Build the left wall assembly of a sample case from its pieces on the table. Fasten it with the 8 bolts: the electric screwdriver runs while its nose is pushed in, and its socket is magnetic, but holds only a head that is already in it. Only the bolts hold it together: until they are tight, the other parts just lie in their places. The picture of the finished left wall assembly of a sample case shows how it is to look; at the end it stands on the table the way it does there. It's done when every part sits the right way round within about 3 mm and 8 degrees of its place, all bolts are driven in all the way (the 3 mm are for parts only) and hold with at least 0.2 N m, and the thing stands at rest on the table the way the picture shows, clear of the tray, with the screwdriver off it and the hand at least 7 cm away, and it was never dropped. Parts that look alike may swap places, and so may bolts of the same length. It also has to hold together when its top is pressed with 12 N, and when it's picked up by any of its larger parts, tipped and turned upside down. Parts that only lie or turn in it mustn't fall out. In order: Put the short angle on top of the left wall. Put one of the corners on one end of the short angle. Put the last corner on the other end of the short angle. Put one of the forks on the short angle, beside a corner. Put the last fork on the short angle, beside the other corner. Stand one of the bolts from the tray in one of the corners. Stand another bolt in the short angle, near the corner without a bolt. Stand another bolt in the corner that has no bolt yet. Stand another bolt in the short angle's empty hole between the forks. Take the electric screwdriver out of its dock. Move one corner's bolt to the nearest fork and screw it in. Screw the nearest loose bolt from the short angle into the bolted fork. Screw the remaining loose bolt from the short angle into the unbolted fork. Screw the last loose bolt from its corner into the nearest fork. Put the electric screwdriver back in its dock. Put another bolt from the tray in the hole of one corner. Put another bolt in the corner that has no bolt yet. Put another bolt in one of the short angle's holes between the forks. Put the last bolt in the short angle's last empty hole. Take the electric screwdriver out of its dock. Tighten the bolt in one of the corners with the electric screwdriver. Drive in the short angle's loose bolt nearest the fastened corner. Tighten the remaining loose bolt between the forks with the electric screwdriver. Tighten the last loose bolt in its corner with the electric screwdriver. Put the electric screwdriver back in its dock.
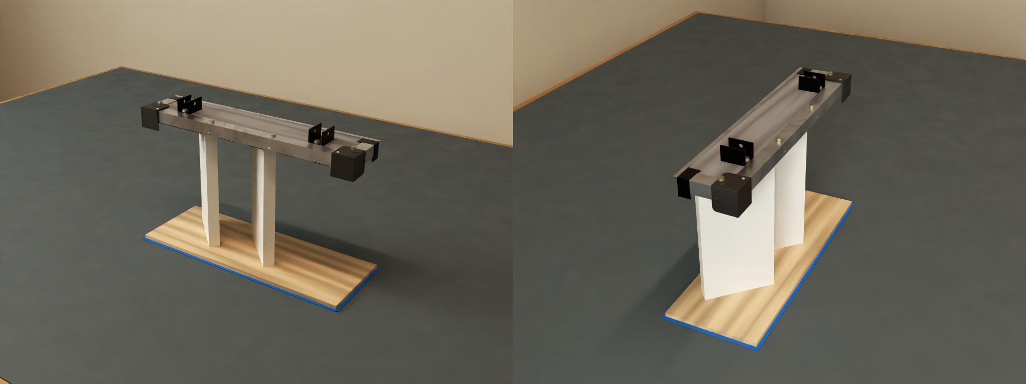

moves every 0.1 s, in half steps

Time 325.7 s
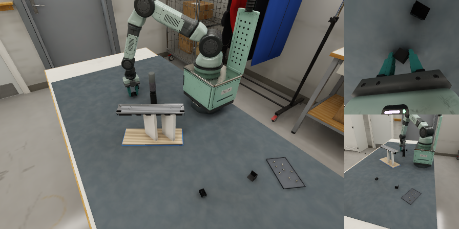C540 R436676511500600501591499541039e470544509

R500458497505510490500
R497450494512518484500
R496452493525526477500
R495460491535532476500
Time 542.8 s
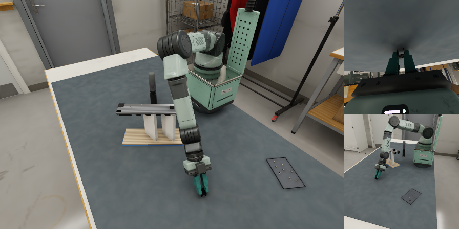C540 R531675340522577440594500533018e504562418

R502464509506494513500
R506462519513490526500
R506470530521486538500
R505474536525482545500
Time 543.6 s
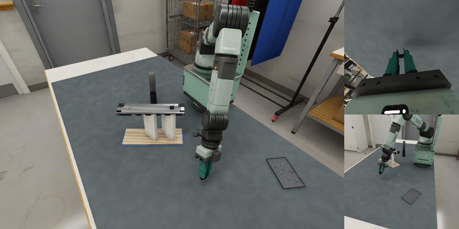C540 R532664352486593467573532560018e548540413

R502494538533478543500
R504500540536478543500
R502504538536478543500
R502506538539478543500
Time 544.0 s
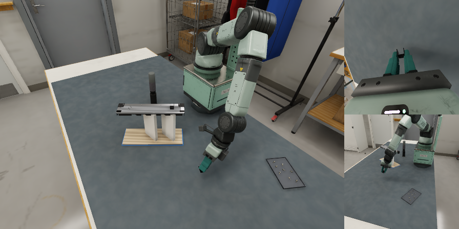C540 R533664360462591486552534578018e568543413

R501508540539480540500
R502512538542480538500
R502516538543480536500
R504520537542482535500
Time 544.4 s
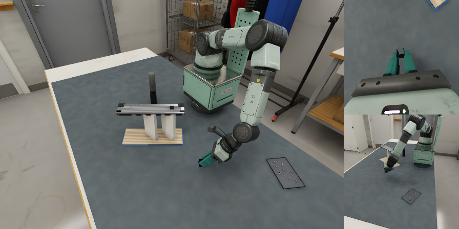C540 R533667368440580504532520593018e580552412

R505522536542484532500
R503524530537486526500
R502526523529490520500
R501526516519494512500
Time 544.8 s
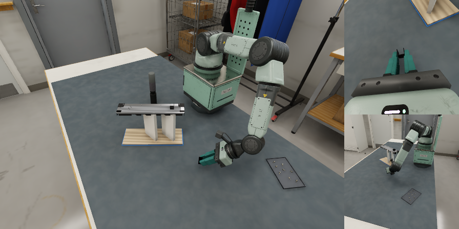C540 R534672374426566515522502598018e586565411

R501522507
R501518501503498503500
R500514497
R500508500500500500500
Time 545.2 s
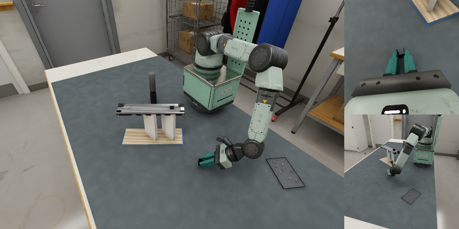C540 R534675374424564516521500598018e587570410

hold
R500500500
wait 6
R500502500
R500504500
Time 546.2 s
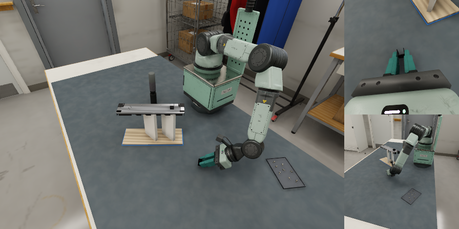C540 R534675374425564516521500598018e587570410

R501506501
R500506503
R501506501
R500504500
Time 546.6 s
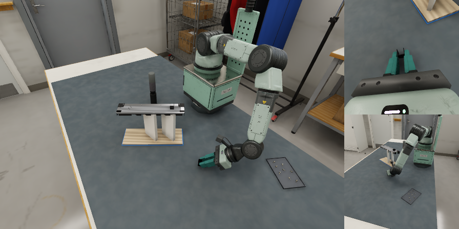C540 R534676375425564516521500598018e587571410

R500500500
hold
hold
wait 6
R500500500500500500515
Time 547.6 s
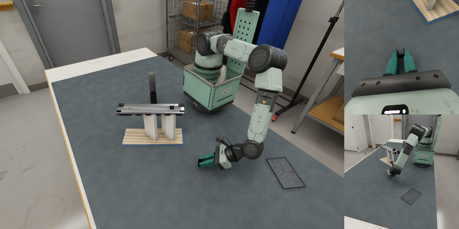C540 R534676375425564516521500598018e587571410

hold
hold
hold
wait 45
R501498499
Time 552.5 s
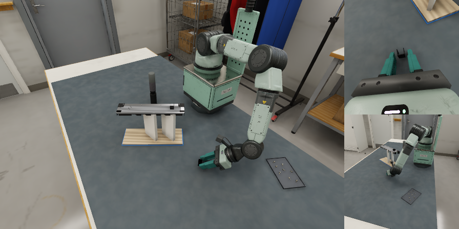C540 R534676375425564516521500598033e587571410

R507492499
R514482498
R523468496
R526454493500500494505
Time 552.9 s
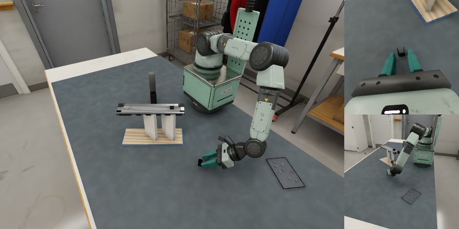C540 R536673374425564516521500598033e588568411

R522436494500500482500
R506426497497502467500
R493426501497504455496
R483436502497504446500
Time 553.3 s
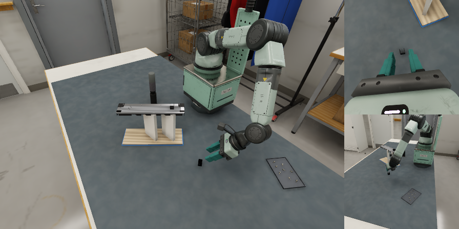C540 R539660373436575516521497598038e578548414

R479448503496502445500
R477460504493502442507
R480476507490502441500
R481492506490502444500
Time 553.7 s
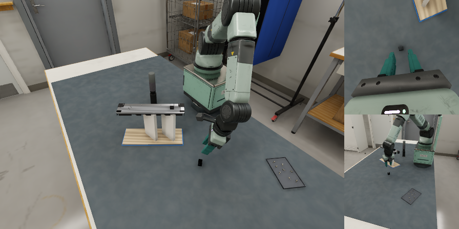C540 R535650374476596513520492598035e552531419

R480506505487502444500
R480522505486500443500
R480538505484500444500
R480552505484502444500
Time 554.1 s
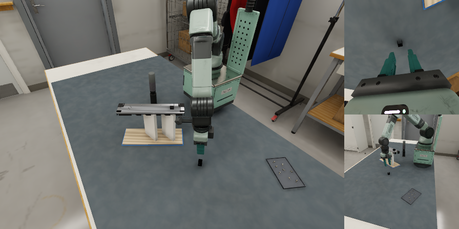C540 R531654375514599504518494598035e522532424

R484562503483502448500
R483564505483502454500
R489556502485502465500
R493544501490502477500
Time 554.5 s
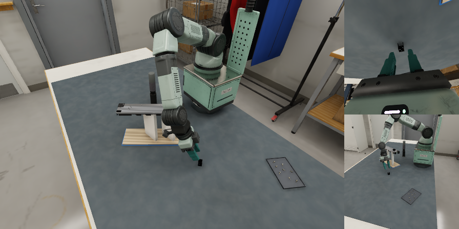C540 R528666376544589493518499598035e494549430

R501532499496500487500
R506522497
R507514499499500499500
R504508499
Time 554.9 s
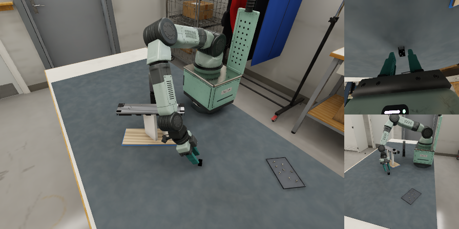C540 R528671376549587491518500598035e490556431

R501504499
hold
hold
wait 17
R503504500
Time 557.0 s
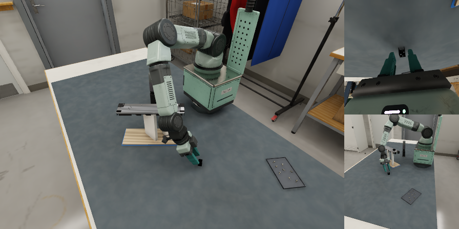C540 R529671375549587491518500598035e490556431

R506510500
R507518499
R507522499
R507520499501502499500
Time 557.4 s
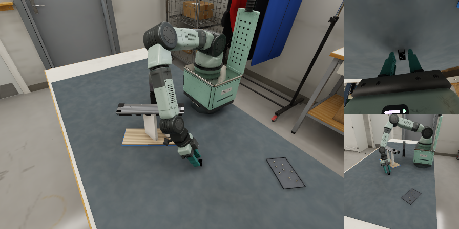C540 R530675375549586491518500598035e490559429

R504514499
R504508499e508502490
R503506500
hold
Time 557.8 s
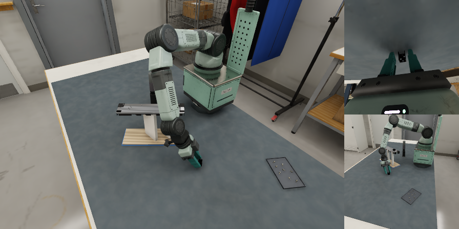C540 R531676375550586491519499598035e491560428

hold
R500500500500500500465
hold
hold
hold
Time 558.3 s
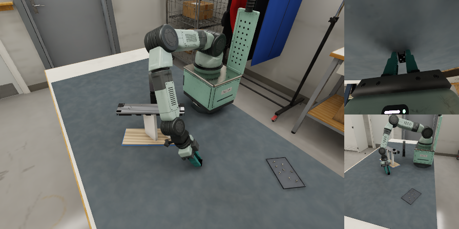C540 R531677375550586491519499598018e491560428

hold
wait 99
R500498500
R500490500
R500480500499500501500
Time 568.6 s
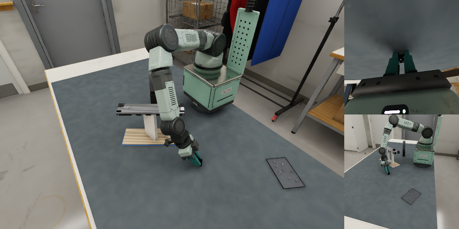C540 R531676375550586491519499598018e491560428

R493462501495498507500
R486444502491494514500
R473424506482488527500
R459410508474482540500
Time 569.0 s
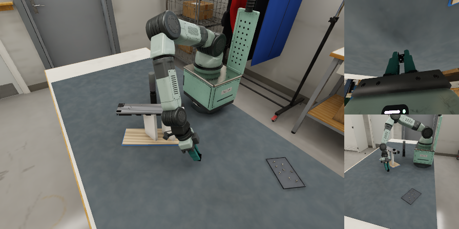C540 R528665376541590486514508599018e494547432

R447402513471478545500
R441406515471478545500
R431410522472476547500
R426418526474474545500
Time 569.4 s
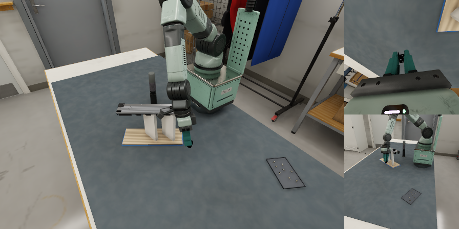C540 R516646379514595471492531595018e506523442

R419422535474472545500
R417428540475470544500
R414430542476470546500
R413432544478468544500
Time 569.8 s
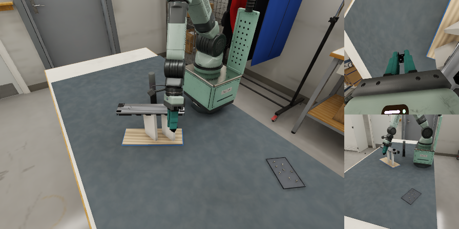C540 R499630386493589454462540583018e513509456

R407436549479466543500
R405448553481464541500
R406458557481462541500e468492572
R409466558480460540500
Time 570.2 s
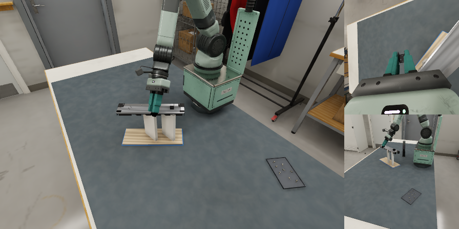C540 R479619397482576438430534563018e511505471

R415476561481460539500
R419484562482458537500
R428494560483456535500
R435506556481454533500
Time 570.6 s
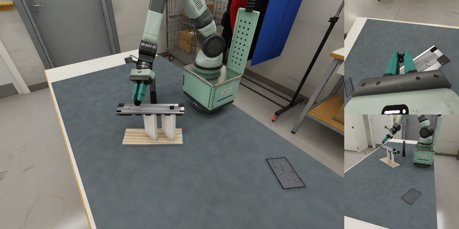C540 R462615409484562423408519535018e501508483

R449518551481454530500
R459526545484456528500
R473536533488466519500
R483542520492478512500
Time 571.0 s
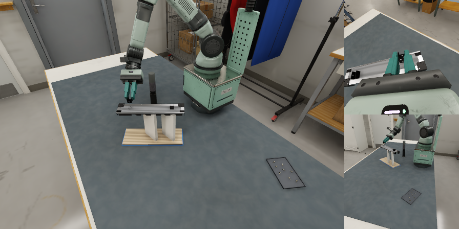C540 R454620418498551414400503504018e487518491

R491538508495490507500
R496526501
R499516499
R499510499
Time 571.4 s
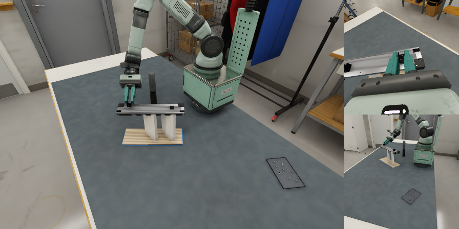C540 R452626419501549413400500500018e482524492

R499506499
hold
hold
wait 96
R500502500
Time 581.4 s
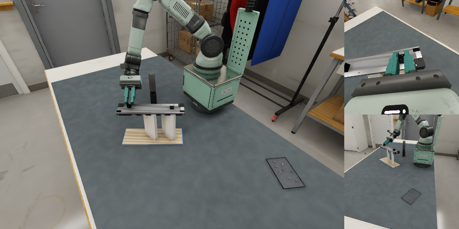C540 R452627419500549413400500500018e481525491

R500506500
R500506500499500499500
R499506499
R497504500
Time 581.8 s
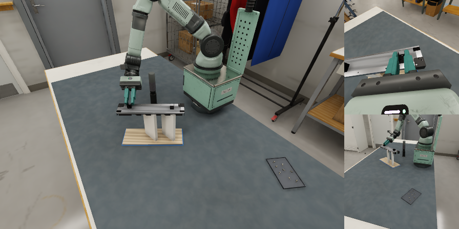C540 R452628419501549413400501500018e480526492

R500504500
R500504500
R500506500
R500504500
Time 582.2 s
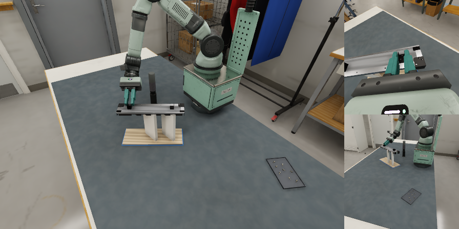C540 R452629419501549413400501500018e480526492

hold
R501504499
R501504499
R501506499
hold
R500500500
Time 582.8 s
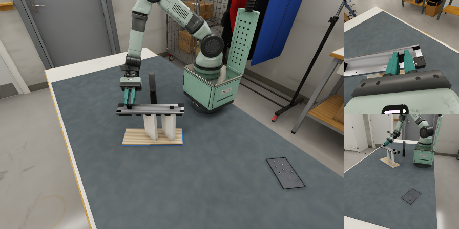C540 R452629419500548412400501500018e479527492

hold
hold
hold
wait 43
R501500499500500500514
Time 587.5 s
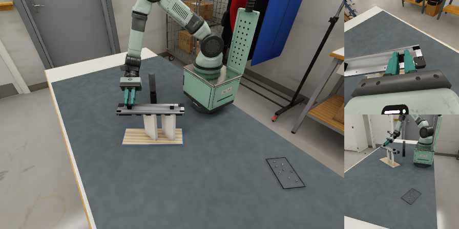C540 R452629419501549413400501500018e480527492

R501500499500500500509
hold
hold
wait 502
R500494503
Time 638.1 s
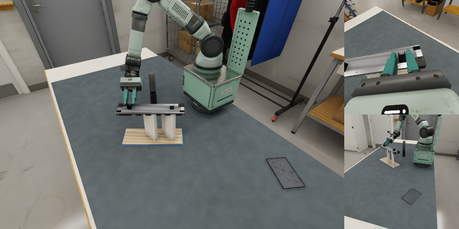C540 R452629419501549413400501500027e480526492

R500486506
R499472514
R500458521
R510452508503508492500
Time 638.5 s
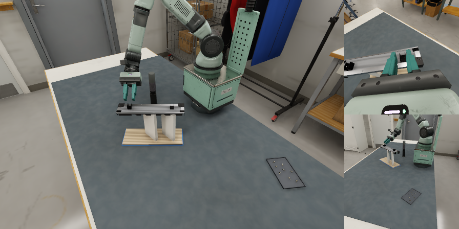C540 R452622422500549413400501500027e483522493

R521450484504518480500
R531454456506528468500
R536458438508536461500
R543464429508540458500
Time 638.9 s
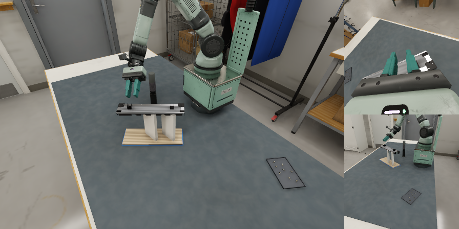C540 R459613413494554416405524522027e494512488

R549470429508542458495
R550476433508542458500
R553476433507542456500
R554480435505542458506
